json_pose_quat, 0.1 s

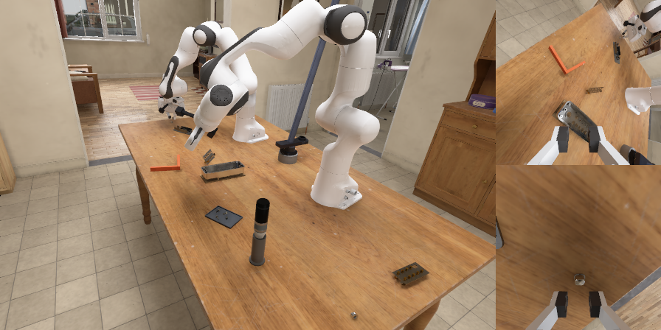R 385 -774 41, 0 0 -100, 57 -83 0, 24. L 519 72 246, -1 -73 -68, -69 -49 54, 21. Camera 879 1028 630, -47 -76 -45, -87 50 6
{"right": {"position": [0.385, -0.774, 0.041], "rotation": [0.000, 0.955, 0.296, 0.001], "gripper": 0.024}, "left": {"position": [0.519, 0.072, 0.246], "rotation": [0.373, 0.851, -0.341, 0.143], "gripper": 0.021}}

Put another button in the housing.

{"right": {"position": [0.386, -0.774, 0.041]}, "left": {"position": [0.533, 0.074, 0.235], "rotation": [0.485, 0.834, -0.230, 0.124]}}
